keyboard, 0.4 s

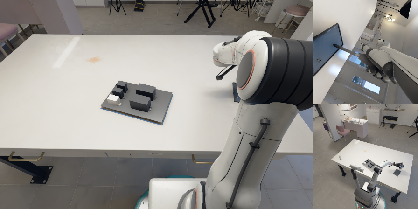R 542 447 562, 85 32 -42, 43 3 90, 0, tips 93 135 113, 30 45 97, 8 45 81, -16 45 74, -41 59 63. Base. Head 0 50. Camera 592, 0 77 64, 100 0 0

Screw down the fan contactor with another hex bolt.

> d20 w15 q6
